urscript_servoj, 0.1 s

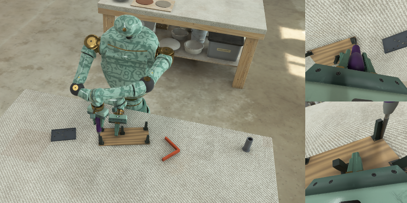R joints 59 12 -94 102 139 98 59, 504 40 22, 84 15 -52, 17 -99 0, 0. L joints 98 -5 -85 52 -132 112 9, 581 -41 161, 1 -1 -100, -21 -98 0, 35. Torso joints 257. Base. Camera 1794 445 1441, -76 -12 -65, -21 98 7
servoj([1.0350, 0.2067, -1.6362, 1.7723, 2.4202, 1.7158, 1.0228]) # right
rq_move(255) # right
servoj([1.7154, -0.0876, -1.4890, 0.9097, -2.3059, 1.9496, 0.1490]) # left
rq_move(174) # left
set_torso([0.257])
set_base([0.000, 0.000, 0.0000])

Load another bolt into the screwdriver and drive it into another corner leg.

servoj([1.0331, 0.2066, -1.6362, 1.7665, 2.4299, 1.7124, 1.0227]) # right
servoj([1.7282, -0.0863, -1.4878, 0.9104, -2.2985, 1.9602, 0.1436]) # left
rq_move(197) # left
set_base([0.000, 0.000, 0.0002])
